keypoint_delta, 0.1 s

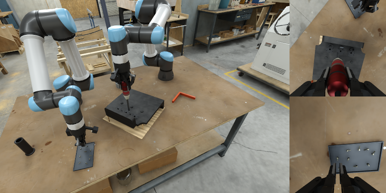R -372 672 458, -10 100 -1, 12 1 -99, 8. L -129 442 647, 0 100 -1, -93 0 38, 37. Camera 724, -3 63 78, 100 5 0

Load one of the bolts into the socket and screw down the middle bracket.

R500500500499500504500500496 L496501498509500495490500503
